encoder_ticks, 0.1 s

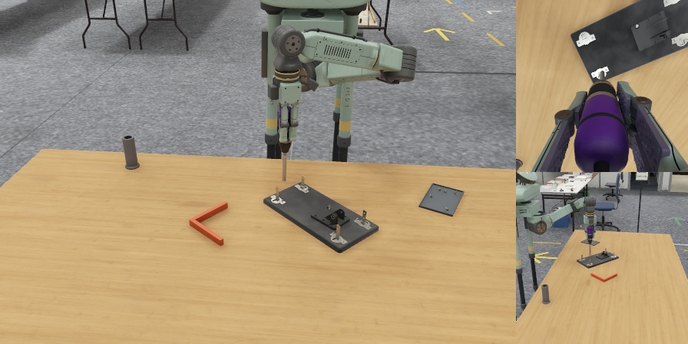R joints -51 106 67 111 -114 -104 2, 636 -61 236, 0 -1 -100, 93 37 -1, 36. Torso joints 610. Base. Camera 1823 -4 788, -86 -10 -50, -11 99 -1
1471,3251,2814,3310,755,865,2070,36,610,0,0,2048

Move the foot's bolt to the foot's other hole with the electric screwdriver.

1408,3256,2834,3280,767,869,2167,20,610,0,0,2048
